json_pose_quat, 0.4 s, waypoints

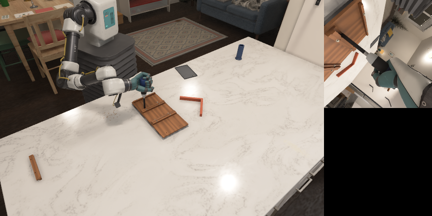R 553 -207 175, 86 49 -16, -51 84 -16, 0, tips 36 65 102, 20 36 72, 5 35 71, -9 31 67, -24 37 54. Base. Camera 1071 -927 832, -42 62 -67, 83 55 -1
{"arm": {"position": [0.553, -0.207, 0.175], "rotation": [0.638, -0.255, 0.717, 0.112], "gripper": 0.000, "thumb": [0.036, 0.065, 0.102], "index": [0.020, 0.036, 0.072], "middle": [0.005, 0.035, 0.071], "ring": [-0.009, 0.031, 0.067], "little": [-0.024, 0.037, 0.054]}, "base": [0.000, 0.000, 0.000]}

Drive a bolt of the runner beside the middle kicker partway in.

{"arm": {"position": [0.551, -0.196, 0.174], "rotation": [0.637, -0.278, 0.714, 0.085], "thumb": [0.033, 0.074, 0.096], "index": [0.019, 0.044, 0.051], "middle": [0.005, 0.044, 0.052], "ring": [-0.010, 0.041, 0.046], "little": [-0.019, 0.037, 0.060]}}
